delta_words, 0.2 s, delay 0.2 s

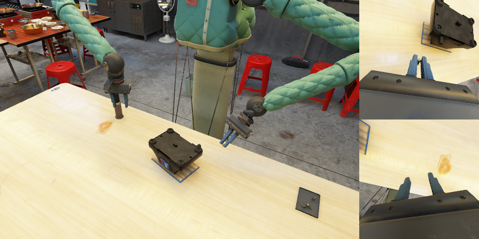R -271 614 932, 0 100 0, -100 0 0, 46. L 205 689 751, -62 72 -32, -64 -23 73, 11. Camera 797, 1 60 80, 100 -2 0

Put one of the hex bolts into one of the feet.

R down 1 open 1 L left 23 up 5 away 15 tipnear 4 cw 1 tipleft 2 close 10
